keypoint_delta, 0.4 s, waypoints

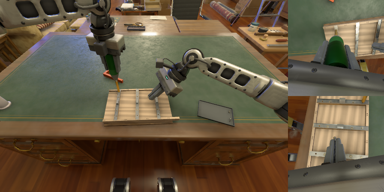R 33 382 319, -62 77 -12, -29 -9 95, 2. L -121 284 382, 1 100 0, 95 -1 -31, 37. Base. Head 0 50. Camera 465, 0 77 64, 100 0 0

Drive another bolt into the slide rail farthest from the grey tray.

R441514492465474520475477513 L500502500464499511535499488 B500500500
